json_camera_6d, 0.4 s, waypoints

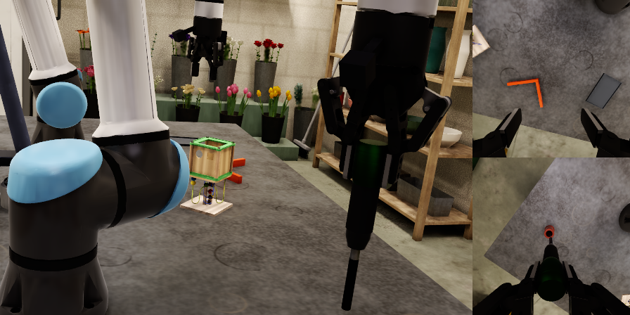R 140 3 587, -9 96 27, -84 -22 50, 34. L -88 -222 1506, -10 96 26, -55 -27 79, 85. Camera 439, 10 -96 -26
{"right": {"position": [0.140, 0.003, 0.587], "rotation": [-0.535, 0.178, -0.826, -0.840, -0.222, 0.496], "gripper": 0.034}, "left": {"position": [-0.088, -0.222, 1.506], "rotation": [-0.827, 0.066, -0.558, -0.553, -0.274, 0.787], "gripper": 0.085}}

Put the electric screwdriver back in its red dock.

{"right": {"position": [0.140, 0.022, 0.587], "rotation": [-0.542, 0.167, -0.824, -0.835, -0.218, 0.505], "gripper": 0.026}, "left": {"position": [-0.088, -0.222, 1.506], "rotation": [-0.827, 0.066, -0.559, -0.553, -0.276, 0.786], "gripper": 0.085}}
